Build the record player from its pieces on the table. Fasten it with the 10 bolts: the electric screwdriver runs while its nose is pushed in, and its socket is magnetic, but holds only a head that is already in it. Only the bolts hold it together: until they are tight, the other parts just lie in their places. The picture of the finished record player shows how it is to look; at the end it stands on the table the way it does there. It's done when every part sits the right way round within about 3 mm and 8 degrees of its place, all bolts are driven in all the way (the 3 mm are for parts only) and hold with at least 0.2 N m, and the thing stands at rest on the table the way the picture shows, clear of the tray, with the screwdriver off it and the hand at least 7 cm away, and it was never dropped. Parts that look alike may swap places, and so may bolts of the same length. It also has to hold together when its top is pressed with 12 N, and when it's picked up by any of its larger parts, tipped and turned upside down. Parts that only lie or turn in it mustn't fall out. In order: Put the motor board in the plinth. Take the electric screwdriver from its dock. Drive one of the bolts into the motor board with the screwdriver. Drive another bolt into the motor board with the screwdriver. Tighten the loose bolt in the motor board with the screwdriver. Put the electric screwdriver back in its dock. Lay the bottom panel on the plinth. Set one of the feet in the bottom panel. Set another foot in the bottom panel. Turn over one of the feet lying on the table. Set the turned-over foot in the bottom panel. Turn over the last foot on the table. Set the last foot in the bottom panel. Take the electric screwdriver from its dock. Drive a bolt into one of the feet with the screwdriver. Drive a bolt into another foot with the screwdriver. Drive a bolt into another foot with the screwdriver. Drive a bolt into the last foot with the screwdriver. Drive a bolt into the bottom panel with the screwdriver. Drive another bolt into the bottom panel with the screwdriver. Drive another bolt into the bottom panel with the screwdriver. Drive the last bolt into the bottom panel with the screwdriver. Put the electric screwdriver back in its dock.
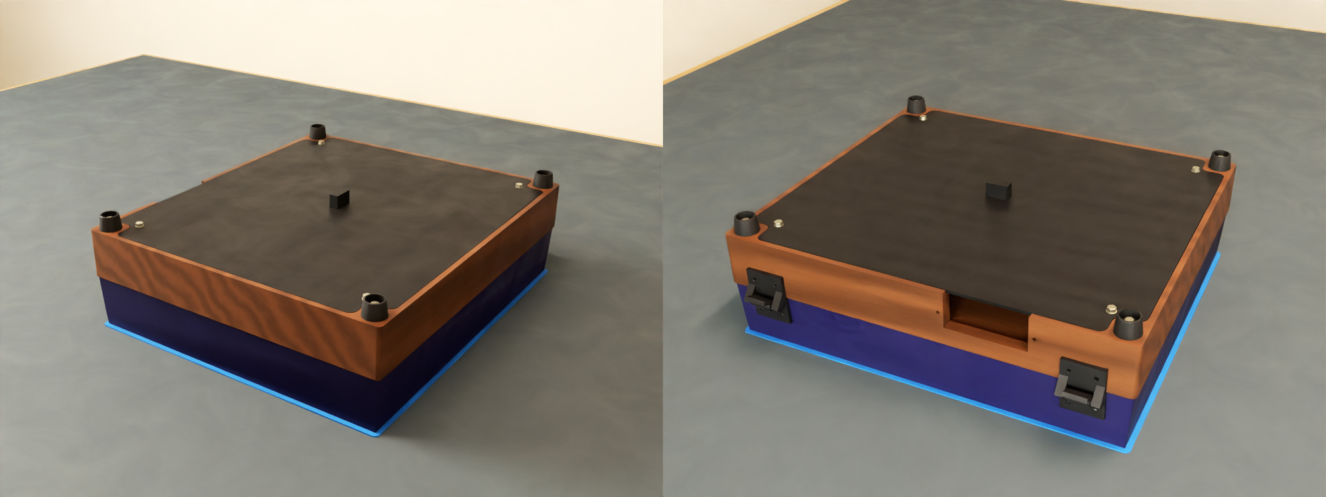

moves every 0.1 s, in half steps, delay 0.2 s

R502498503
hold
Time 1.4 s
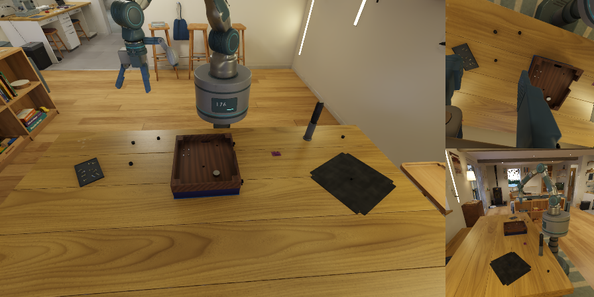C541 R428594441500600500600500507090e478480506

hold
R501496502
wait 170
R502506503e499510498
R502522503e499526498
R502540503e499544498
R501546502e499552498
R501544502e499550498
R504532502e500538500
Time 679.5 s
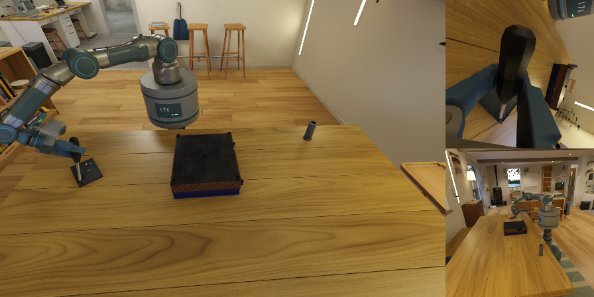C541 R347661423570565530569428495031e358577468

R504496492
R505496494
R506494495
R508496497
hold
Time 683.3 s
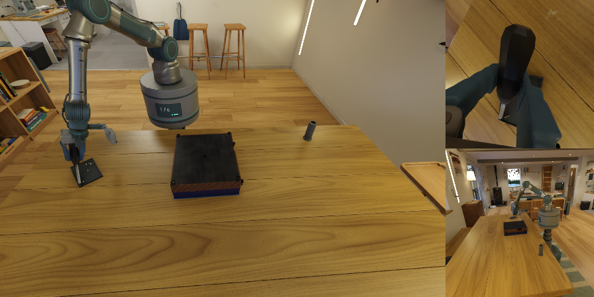C541 R341668419465594495580533551031e386527469

R512494503517516467500
R514492502517516467500
R514492502516516468500
R512492503516516468500
R512490503514516466500
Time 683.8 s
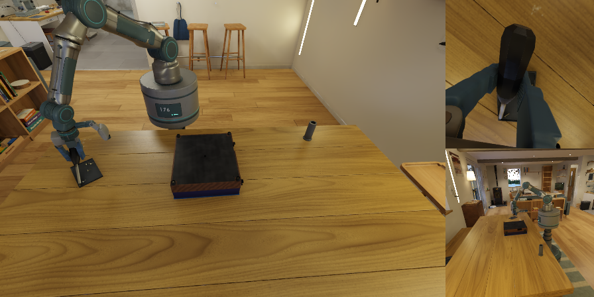C541 R343667420490599510590505543031e382530469

R512490503514516466500
R512490503516516468500
R511488501517516467500
R510488503517516467500
R508488501516516468500
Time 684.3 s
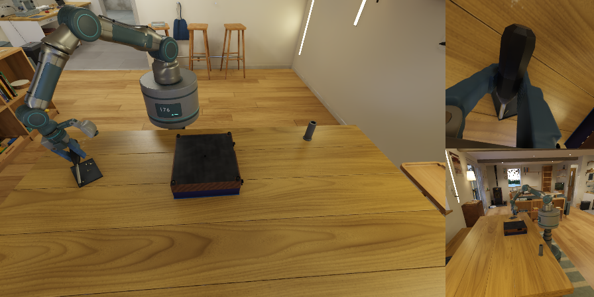C541 R346665420524594523592470527031e372544467

R508488501516516468500
R508488501516516468500
R508488501516516468500
R507486500516516468500
R507486500516516468500
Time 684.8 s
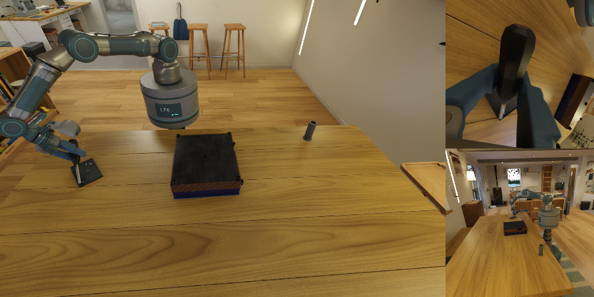C541 R347663420551581530583444510031e365559466

R506490501512514473500
R505494504
R505496504502502496500
hold
R502496503
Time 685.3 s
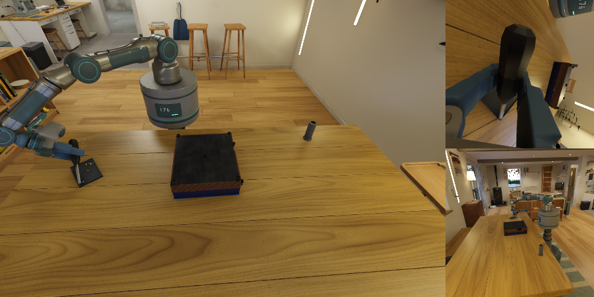C541 R348661420570565530569428496031e359581467

hold
hold
hold
R503494500
R504492499
R504492499
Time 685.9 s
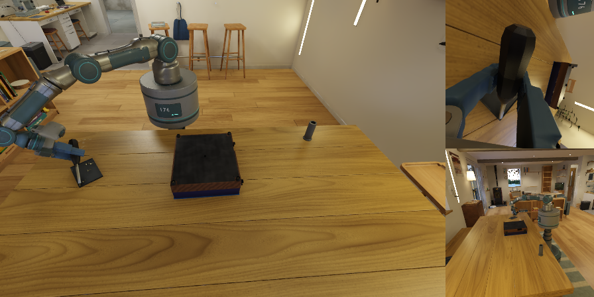C541 R348661420570565531569428496031e359581467

R504492502
R502492503
R500488507
R500488507
R500486510
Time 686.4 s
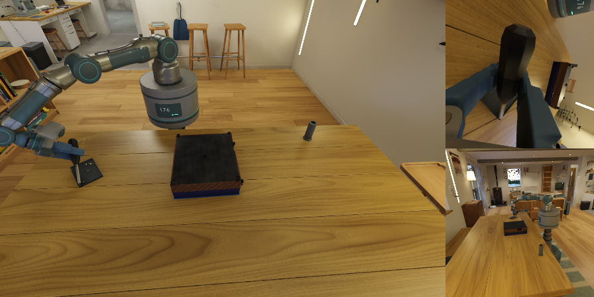C541 R348660420570565531569428495031e359580467

R501488514
R505486516
R510490520
R512490519
R509492516
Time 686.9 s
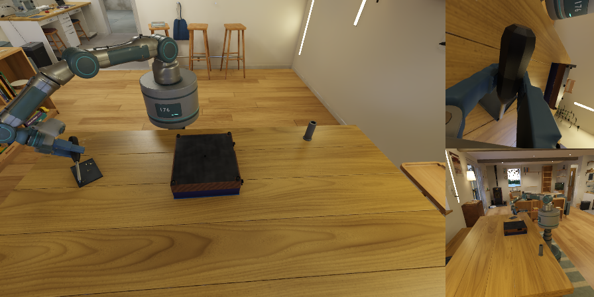C541 R349658422570565531569428496031e359573468

R507490510
hold
hold
R501496502
hold
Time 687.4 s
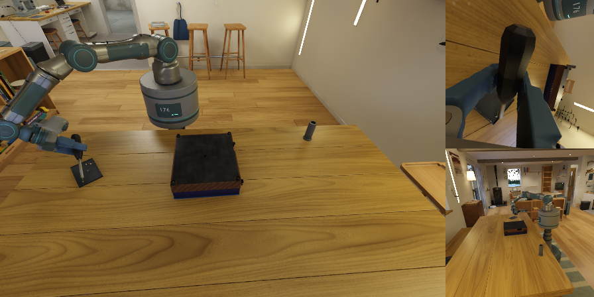C541 R350657424569565531569428496031e359569468

hold
hold
hold
hold
hold
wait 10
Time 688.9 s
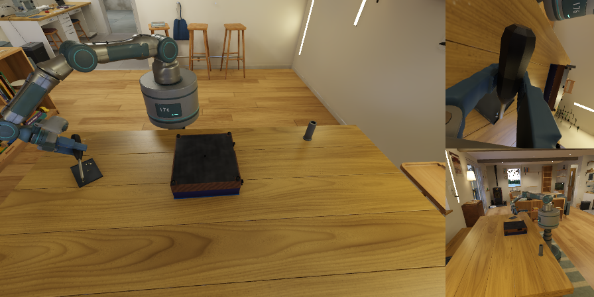C541 R350658424570565531569428496031e359569468

hold
R502492503
R506484505500502500500
R517474509503504500500
R535460516504508499500
R555450523509510498500
R575444528512514496500
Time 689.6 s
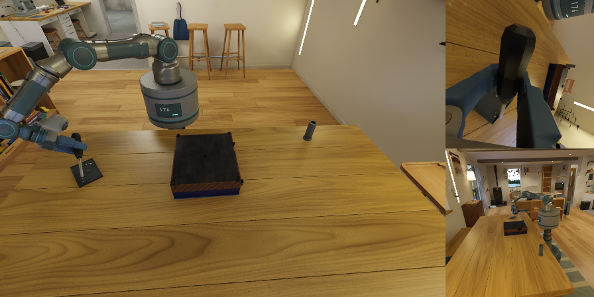C541 R352655425570564530569428493031e360562469

R588442533516518495500
R596440533518520494500
R597438531521520494500
R597438531521520494500
R600438532522522493500
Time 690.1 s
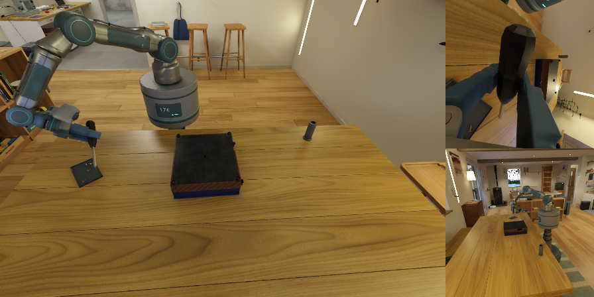C541 R370643432576559527565427477031e366543471

R600438529524522495500
R599440525525522493500
R600444519528520494500
R601446516528522494500
R602446515531522494500
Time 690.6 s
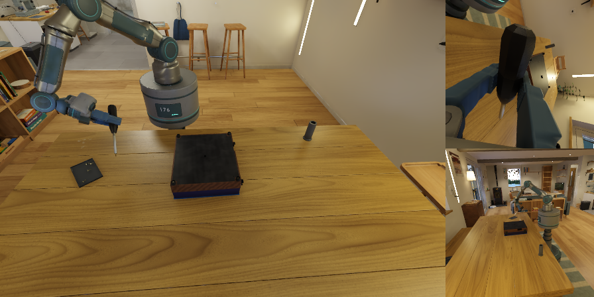C541 R395628439584550523554432451031e377525476

R599448515531522494500
R595452513532522496500
R592456508532520496500
R589462505534520494500
R588466503535520496500
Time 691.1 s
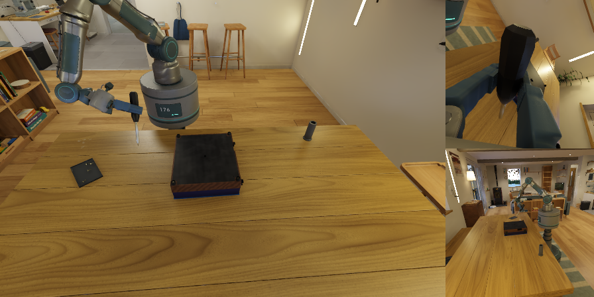C541 R420616442590541518539447425031e389513480

R585468503533520497500
R582472502533520497500
R580478499533520497500
R578486496534518499500
R575492493534518499500
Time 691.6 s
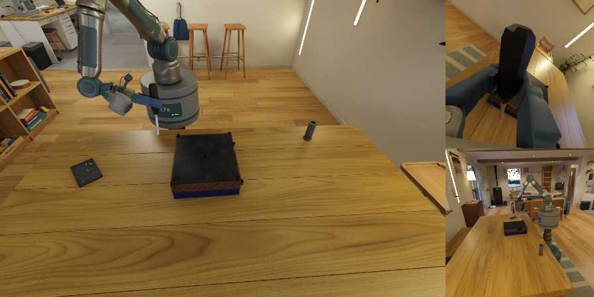C541 R444608442594533512521474406031e402506482

R568500493532516498500
R555508496526514498500
R540514497517510499500
R523514497510506500500
R510508500506502501500
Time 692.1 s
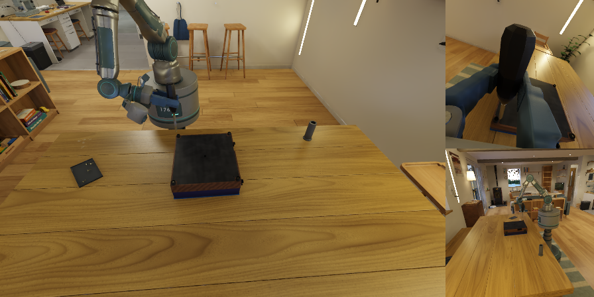C541 R461609441595529507508499400031e409506479

hold
hold
hold
R502498503
hold
hold
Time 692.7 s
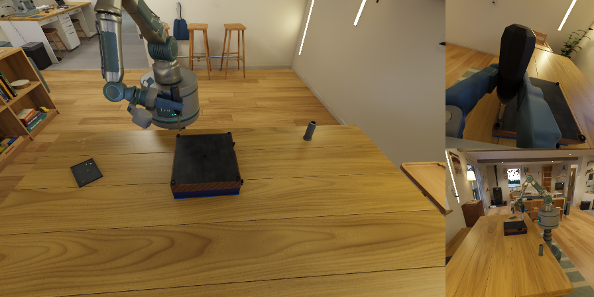C541 R463610440596529507506503400031e410507478

hold
hold
hold
hold
hold
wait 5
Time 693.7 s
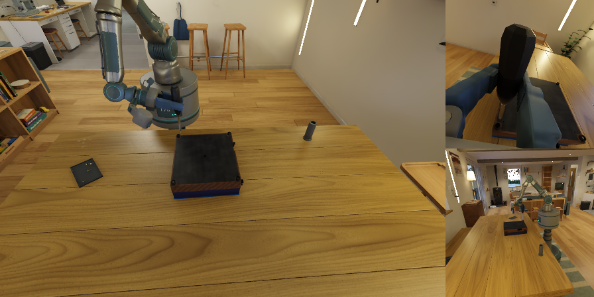C541 R463611440596529507506503400031e410507478

hold
hold
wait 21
R494500502
R490504503
R485508504
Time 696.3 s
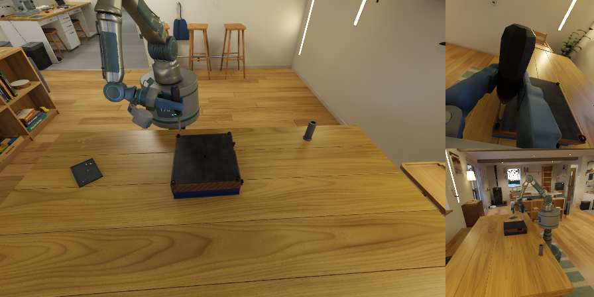C541 R463611440596529507506503400031e410507478

R485510507
R489510506
R495508504500500500500
hold
hold
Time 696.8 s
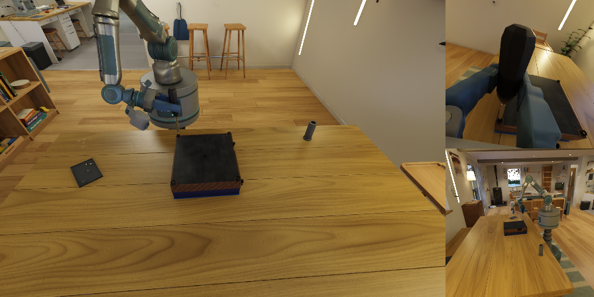C541 R460613441596529507506503400031e408509476

hold
hold
hold
hold
R501498502
R501500502
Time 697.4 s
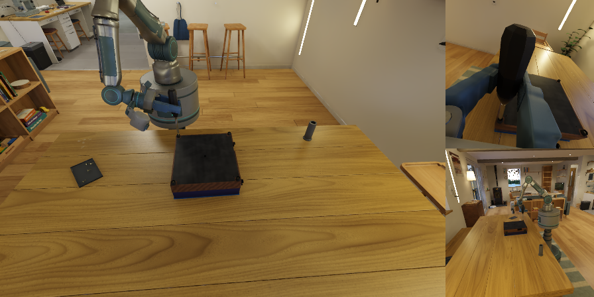C541 R460614441596529507506503400031e407510476

R502502503
R502502503
hold
R501500502
R501500502
R500500503
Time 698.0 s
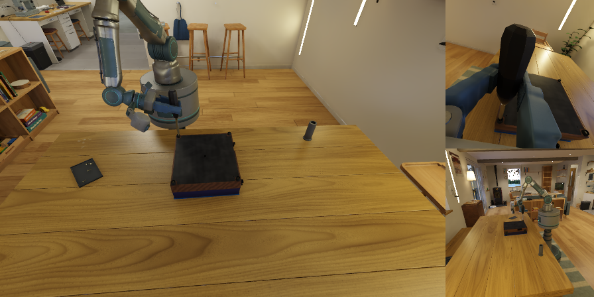C541 R460615441596528507506503400031e407510475

R501496502
hold
hold
R500498503
hold
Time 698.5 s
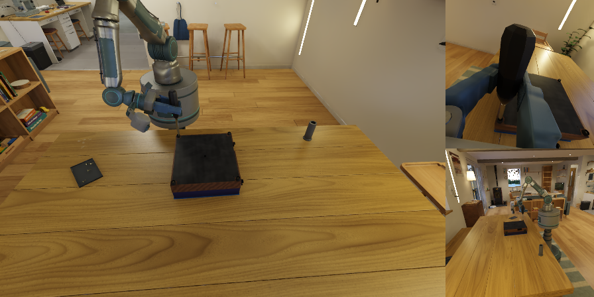C541 R460615441596529507506503400031e407510475

hold
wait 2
R498498504
R497496502
hold
R500498500
